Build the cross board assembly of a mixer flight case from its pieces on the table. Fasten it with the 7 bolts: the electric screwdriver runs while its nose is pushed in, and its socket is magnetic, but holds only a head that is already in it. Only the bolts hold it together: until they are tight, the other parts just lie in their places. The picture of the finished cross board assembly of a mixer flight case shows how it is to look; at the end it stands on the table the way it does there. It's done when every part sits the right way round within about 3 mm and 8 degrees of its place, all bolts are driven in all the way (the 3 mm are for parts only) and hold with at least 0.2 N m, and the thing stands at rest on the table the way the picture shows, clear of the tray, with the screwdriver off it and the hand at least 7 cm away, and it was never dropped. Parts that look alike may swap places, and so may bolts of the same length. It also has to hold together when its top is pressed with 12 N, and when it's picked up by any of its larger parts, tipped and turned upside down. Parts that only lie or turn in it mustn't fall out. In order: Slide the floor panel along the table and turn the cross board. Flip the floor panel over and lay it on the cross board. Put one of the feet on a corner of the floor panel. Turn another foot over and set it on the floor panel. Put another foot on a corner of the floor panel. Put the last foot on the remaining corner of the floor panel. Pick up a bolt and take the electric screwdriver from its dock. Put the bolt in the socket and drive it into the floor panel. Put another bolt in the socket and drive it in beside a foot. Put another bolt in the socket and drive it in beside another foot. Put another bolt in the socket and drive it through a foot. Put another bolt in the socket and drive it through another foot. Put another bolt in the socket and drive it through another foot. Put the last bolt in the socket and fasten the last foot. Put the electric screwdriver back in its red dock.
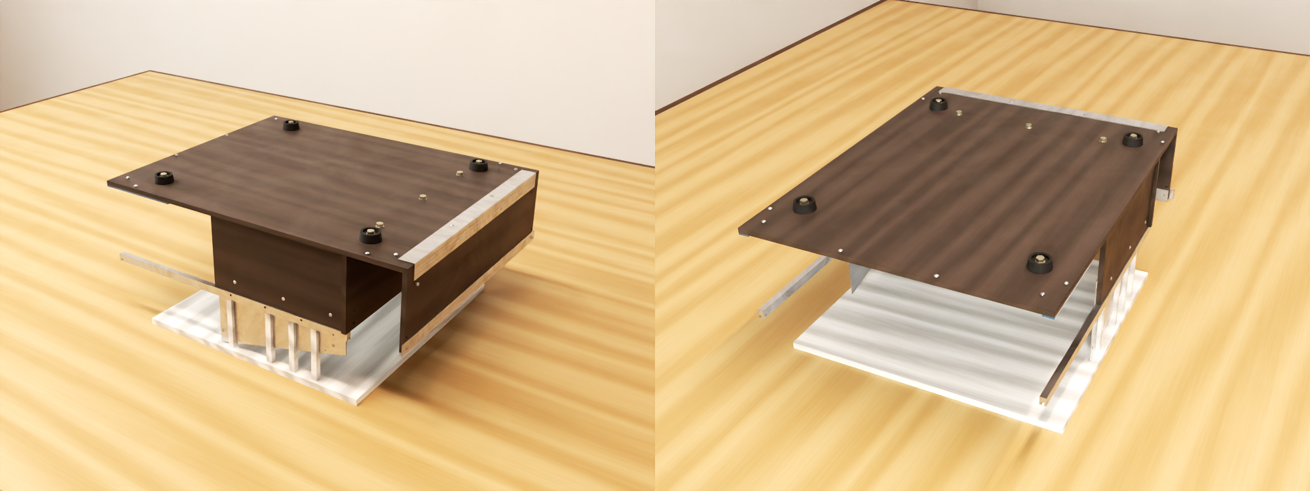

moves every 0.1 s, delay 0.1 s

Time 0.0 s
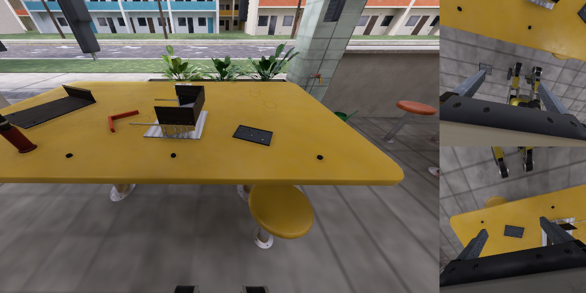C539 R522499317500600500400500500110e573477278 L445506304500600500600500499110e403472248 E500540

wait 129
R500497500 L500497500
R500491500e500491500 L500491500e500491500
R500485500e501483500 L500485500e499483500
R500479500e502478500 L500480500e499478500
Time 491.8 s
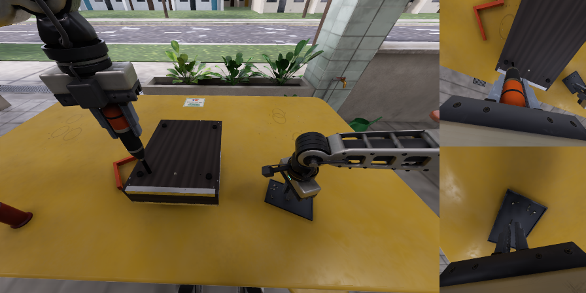C545 R554612307510599503473500596010e612534280 L450551310500600501599500516034e387510277 E500545

R500500500500482500500
R500500501500481500500
R499500501500481500500
R500501501500482500500
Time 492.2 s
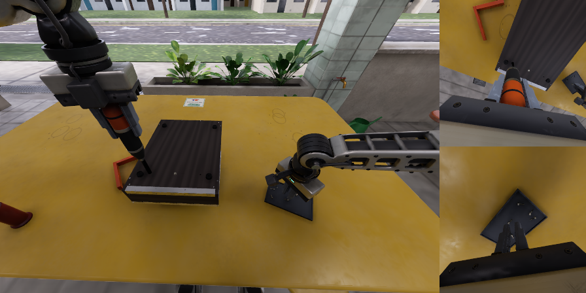C545 R554612307508599506448500585010e613534279 L450551310500600501599500516034e387510277 E500545

R500501500500482500500
R500500500500481500500
R499500501500481499500
R499500501500482499500e500495501
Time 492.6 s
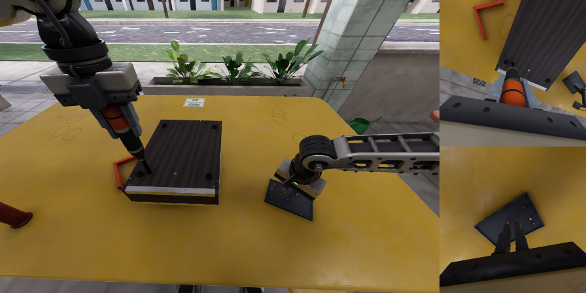C545 R554612307506599508426499567010e614533278 L450551310500600501599500516034e387510277 E500545

R499500501500482500500
R500500500500481500500
R500501500500481500500
R499500501500482500500
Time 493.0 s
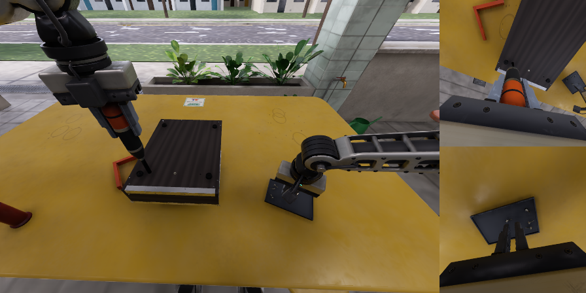C545 R554612308505599510410500544010e614531278 L450550310500600501599500516034e387509277 E500545

R499500501499482500500
R500500500499481500500
R500500500500481500500
R499500500500481500500
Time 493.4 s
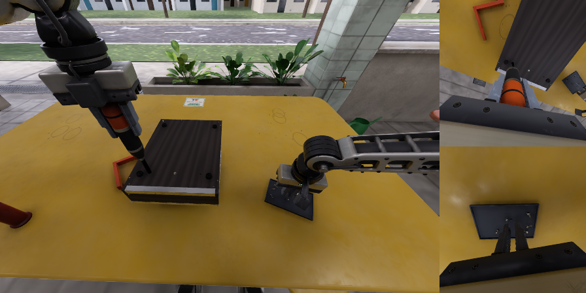C545 R554612308502599510401500517010e615531277 L450550310500600501599500516034e387509277 E500545

R499500501500482500500
R500500501500482500500e501495499
R500500500500481500500
R499500500500481500500
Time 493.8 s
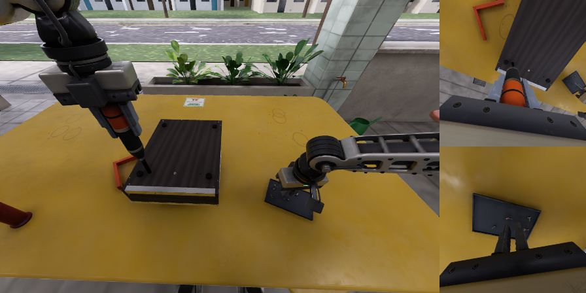C545 R554612308499599510401500489010e616530276 L450551310500600501599500516034e387510277 E500545

R499501500500482500500
R500500501500482500500
R500500500500481500500
R500500500500481500500
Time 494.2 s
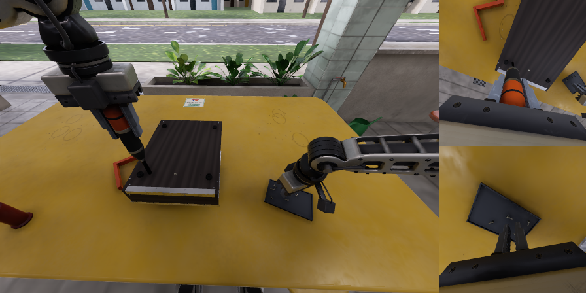C545 R553613308496599510408500462010e616530275 L450551310500600501599500516034e387510277 E500545

R500500500500483500500
R500500500500490500500
hold
hold
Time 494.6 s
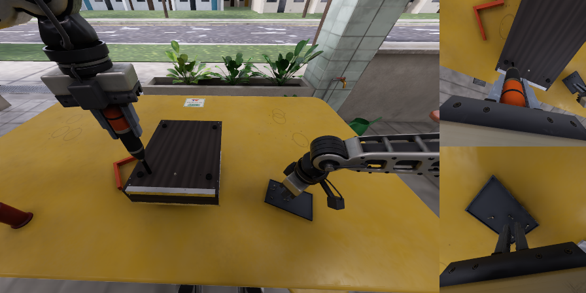C545 R553613308494599509418500442010e617530275 L450551310500600501599500516034e387510277 E500545

hold
hold
R500500500500496500500
R499500500500491500500
R500500500500491500500
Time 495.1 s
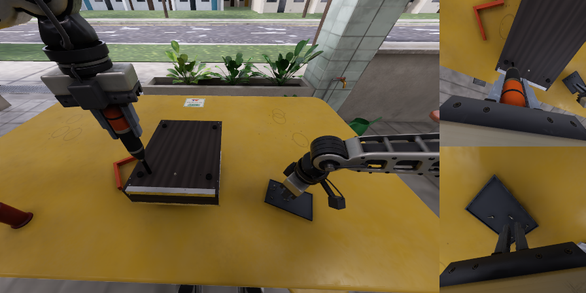C545 R553613308493599508421500438010e617530274 L450551310500600501599500516034e387510277 E500545

R500500500500493500500
R500500500500496500500
R500500500500498500500
hold
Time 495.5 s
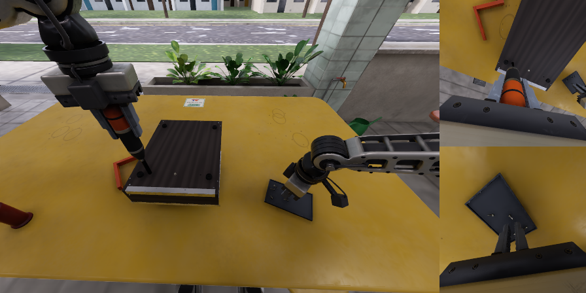C545 R553613308492599508427500431010e617530274 L450551310500600501599500516034e387510277 E500545

hold
hold
hold
hold
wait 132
